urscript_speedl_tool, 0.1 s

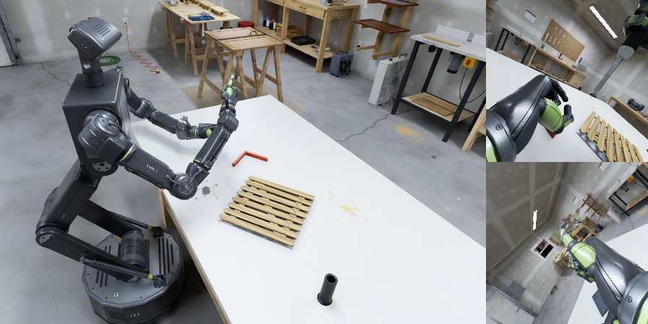R -80 546 1282, -64 -11 76, 76 -15 63, 0, tips 66 94 79, 22 35 64, 5 32 58, -12 29 53, -27 35 68. L -53 802 1277, 70 19 -69, -71 31 -64, 0, tips 17 -36 106, 18 -58 108, 6 -44 74, -10 -41 66, -21 -40 59. Base. Camera 942, 2 59 81, 100 -4 0

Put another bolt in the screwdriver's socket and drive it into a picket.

speedl(in_tool([0.012, 0.007, -0.004, -0.12, -0.01, -0.01]), a=5) # right
rq_move(254) # right
set_thumb([0.000, 0.000, 0.000]) # right
set_index([0.000, 0.000, 0.000]) # right
set_middle([0.000, 0.000, 0.000]) # right
set_ring([0.000, 0.000, 0.000]) # right
set_little([0.000, 0.000, 0.000]) # right
speedl(in_tool([-0.025, -0.011, -0.045, -0.46, -0.36, 0.42]), a=5) # left
rq_move(255) # left
set_thumb([0.000, 0.000, 0.000]) # left
set_index([0.000, 0.000, 0.000]) # left
set_middle([0.000, 0.000, 0.000]) # left
set_ring([0.000, 0.000, 0.000]) # left
set_little([0.000, 0.000, 0.000]) # left
set_base([0.000, 0.000, 0.00])
